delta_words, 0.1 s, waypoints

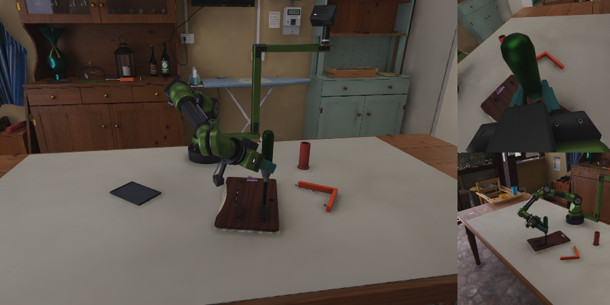R 106 355 811, 68 51 53, 60 2 -80, 33. Camera 507, 0 36 93, 100 0 0

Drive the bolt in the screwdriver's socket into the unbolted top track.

R down 1 tipaway 0 close 33
